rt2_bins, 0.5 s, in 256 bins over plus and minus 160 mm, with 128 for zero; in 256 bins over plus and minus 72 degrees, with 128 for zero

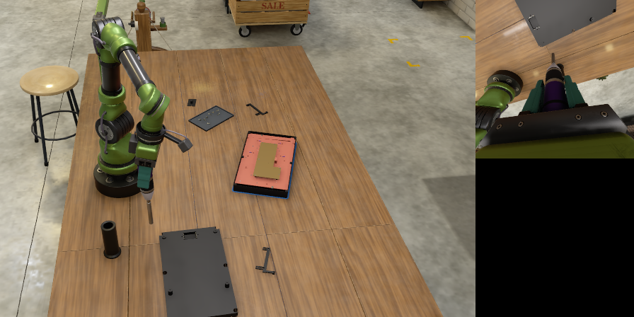R 89 -315 1026, -17 3 -99, -18 -98 0, 39. Camera 143 -1389 1902, 13 78 -61, 99 -14 3

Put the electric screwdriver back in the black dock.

0 58 131 128 128 128 121 253
